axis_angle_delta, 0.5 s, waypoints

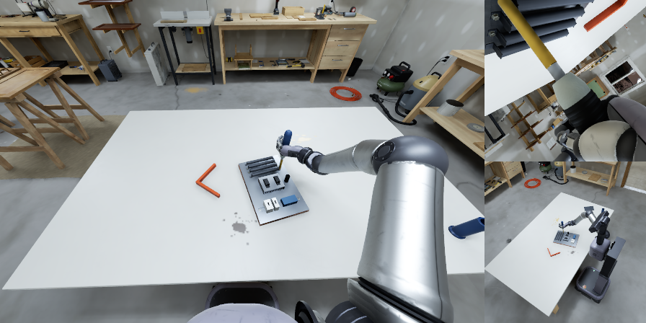R 663 -184 917, 100 3 -8, -4 98 -18, 0, tips 14 54 98, 18 61 105, 4 33 102, -11 49 102. Base. Head 0 50. Camera 129 -2 1409, 65 0 -76, 0 -100 0

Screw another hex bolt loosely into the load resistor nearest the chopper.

position: 0.0 0.0 -0.2; rotation: 0.26 0.93 -0.26 0.2; thumb: 0.3 1.6 -1.1; index: 0.0 -0.5 0.0; middle: 0.1 -0.6 -0.3; ring: 0.0 0.1 0.0
base: 0.0 0.0 0.0
